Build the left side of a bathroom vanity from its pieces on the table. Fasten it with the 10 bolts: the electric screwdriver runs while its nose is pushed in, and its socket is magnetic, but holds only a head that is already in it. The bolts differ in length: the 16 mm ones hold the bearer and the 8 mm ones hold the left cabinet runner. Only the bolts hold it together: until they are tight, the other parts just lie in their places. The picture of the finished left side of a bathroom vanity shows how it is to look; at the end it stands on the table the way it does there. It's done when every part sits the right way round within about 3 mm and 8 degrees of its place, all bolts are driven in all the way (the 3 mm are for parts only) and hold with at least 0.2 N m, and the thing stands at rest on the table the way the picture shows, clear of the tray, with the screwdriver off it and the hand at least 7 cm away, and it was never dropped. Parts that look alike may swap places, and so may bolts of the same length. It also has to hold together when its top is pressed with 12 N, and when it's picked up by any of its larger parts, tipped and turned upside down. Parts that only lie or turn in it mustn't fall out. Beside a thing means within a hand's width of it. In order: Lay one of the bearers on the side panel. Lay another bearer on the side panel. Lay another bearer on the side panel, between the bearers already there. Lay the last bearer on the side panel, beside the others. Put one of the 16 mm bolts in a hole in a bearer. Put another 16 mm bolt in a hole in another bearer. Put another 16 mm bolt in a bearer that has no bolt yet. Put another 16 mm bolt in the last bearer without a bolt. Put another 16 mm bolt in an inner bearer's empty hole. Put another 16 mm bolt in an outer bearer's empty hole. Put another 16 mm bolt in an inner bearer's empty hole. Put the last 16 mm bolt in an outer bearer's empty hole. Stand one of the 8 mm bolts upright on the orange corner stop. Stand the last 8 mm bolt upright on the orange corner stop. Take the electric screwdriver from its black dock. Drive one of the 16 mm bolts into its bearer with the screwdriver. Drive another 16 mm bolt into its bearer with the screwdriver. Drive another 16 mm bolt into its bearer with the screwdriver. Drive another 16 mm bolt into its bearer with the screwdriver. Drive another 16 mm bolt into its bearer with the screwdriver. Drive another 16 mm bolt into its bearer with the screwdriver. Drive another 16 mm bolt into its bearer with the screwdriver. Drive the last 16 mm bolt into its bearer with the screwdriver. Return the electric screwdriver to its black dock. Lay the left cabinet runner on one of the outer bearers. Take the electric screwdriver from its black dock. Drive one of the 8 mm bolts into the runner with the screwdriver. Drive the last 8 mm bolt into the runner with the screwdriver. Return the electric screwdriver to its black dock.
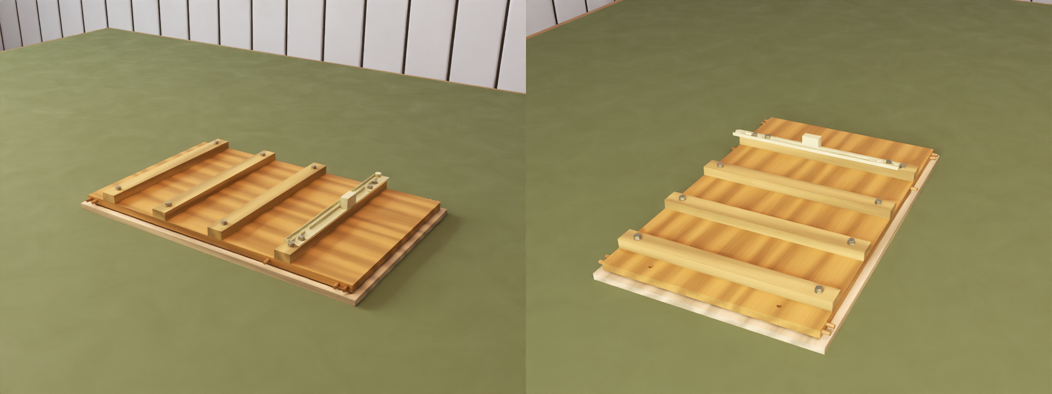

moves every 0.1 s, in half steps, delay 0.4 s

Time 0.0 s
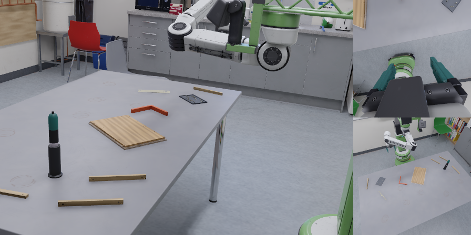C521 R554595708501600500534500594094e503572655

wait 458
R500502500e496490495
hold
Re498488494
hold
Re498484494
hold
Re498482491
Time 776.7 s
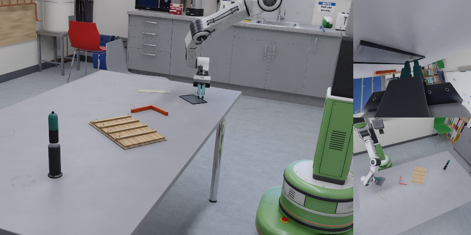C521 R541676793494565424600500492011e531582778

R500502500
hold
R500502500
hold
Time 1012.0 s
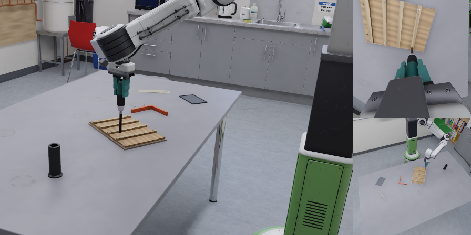C521 R448631635501600500585500447030e453565553

R499504498
R499502498
R499500498
R500500500
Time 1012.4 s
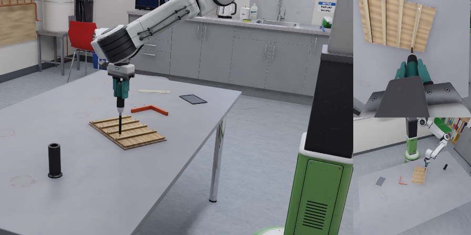C521 R448633634501600500585500447030e454565552

R500500500
R500500500
R500502497
R502504499
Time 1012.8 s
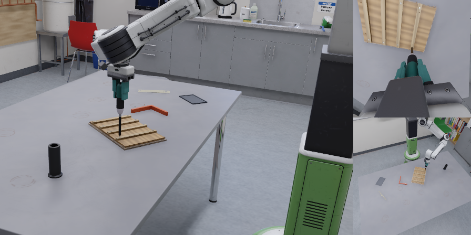C521 R448634634501600500585500447030e454566552

hold
hold
R500498500
hold
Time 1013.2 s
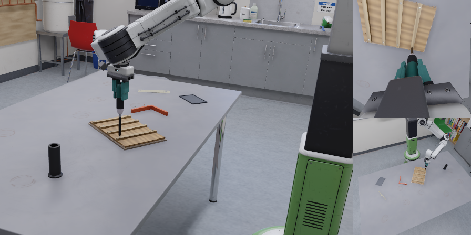C521 R448634634501600501585500447030e455566552

hold
hold
hold
hold
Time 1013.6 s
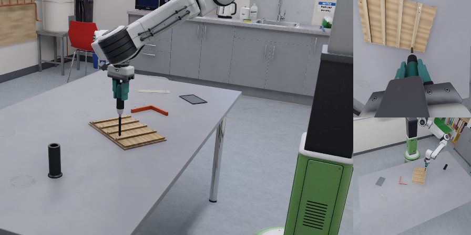C521 R448634634501600500585500447030e454566552

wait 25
R500502500
R500504500
R500506500
R500508500
R500508500
R500508500
R500510500
hold
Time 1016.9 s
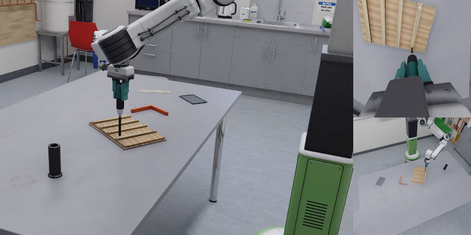C521 R448634634501600500585500447030e455566552

R500506500
hold
hold
R500506500
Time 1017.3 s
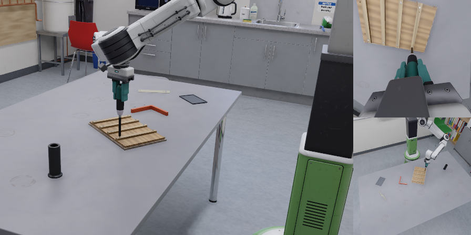C521 R448635634501600500585499447030e455566552

hold
hold
R500506500
hold
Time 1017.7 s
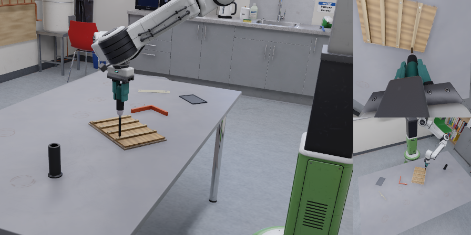C521 R448635634501600500585499447030e455566552

hold
R500506500
hold
hold
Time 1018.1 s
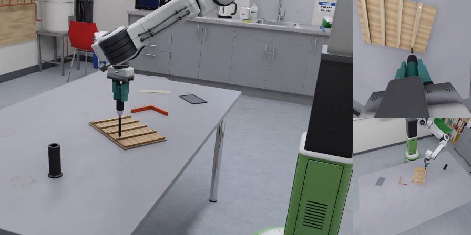C521 R448635634501600500585499447030e455566553

R498506501
hold
R500506500
hold
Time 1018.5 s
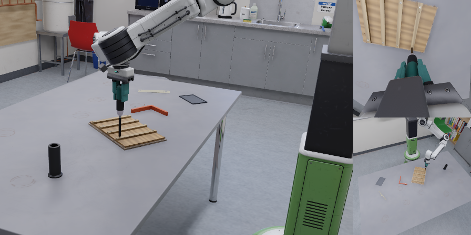C521 R448635634501600500585499447030e455567553

R501506502
hold
R500506500
hold
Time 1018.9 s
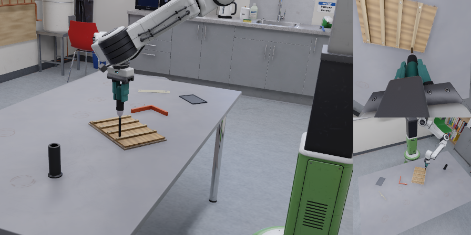C521 R448635634501600500585499447030e455567553

hold
R500506500
R502506499
hold
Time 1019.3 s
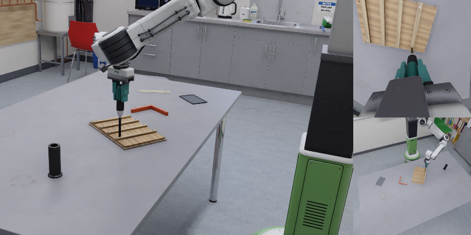C521 R448636634501600500585499447030e455567553

R502506499
R502508499
hold
hold
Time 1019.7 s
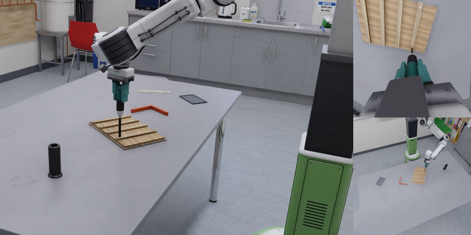C521 R448636634501600500585500447030e455567552

hold
hold
R500506500
hold
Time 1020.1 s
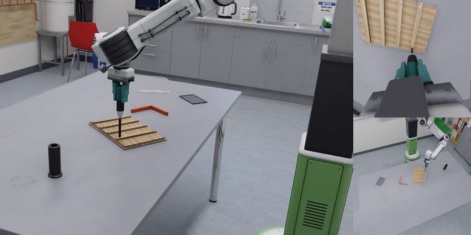C521 R448636634500600500585500447030e455567552

hold
R500504500
hold
R500506500
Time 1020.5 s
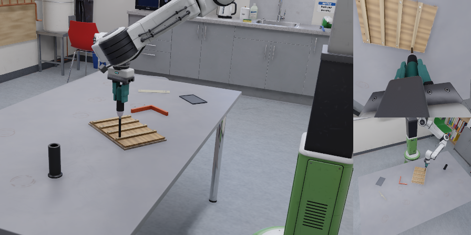C521 R448636634501600500585500447030e455567553

hold
hold
R500506500
hold
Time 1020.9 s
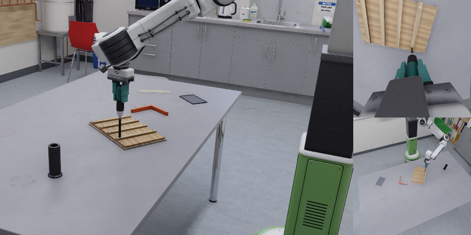C521 R448636634501600500585499447030e455567553

hold
hold
hold
hold
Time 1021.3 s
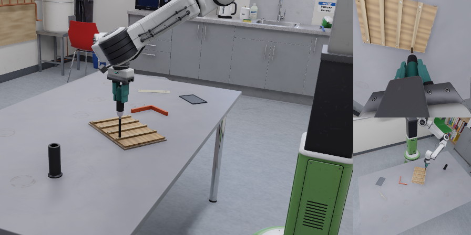C521 R448636634501600500585499447030e455567553

hold
hold
hold
R500504500
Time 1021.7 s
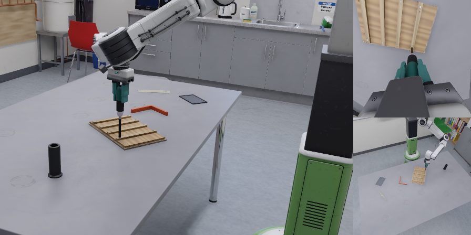C521 R448636634501600500585499448030e455567553

R500498500
R502494499
R502496499
hold
hold
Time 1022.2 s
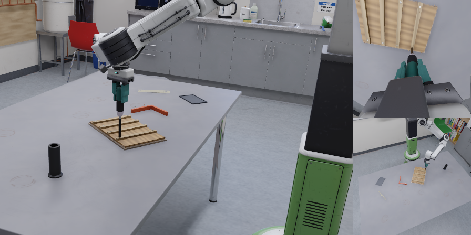C521 R448636634501600500585499447030e455567553

hold
hold
hold
hold
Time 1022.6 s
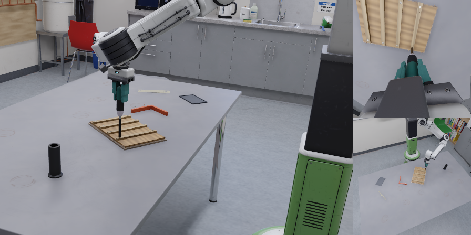C521 R448636634501600501585500447030e455567552

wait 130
R500496500
R497496497502500499500
R492496488509500495500
R490496479513500491500
R490496477516500491500
R490496479515500493500
R489498478513500491500
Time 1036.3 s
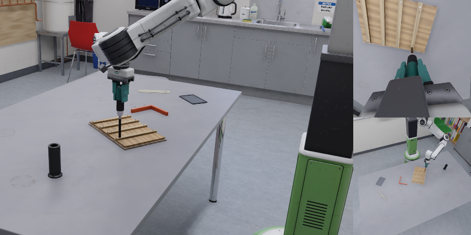C521 R447636633502600503585500447030e456567550

R487500479515500490500
R487502476515500490500
R487502476516500491500
R486502478516500491500
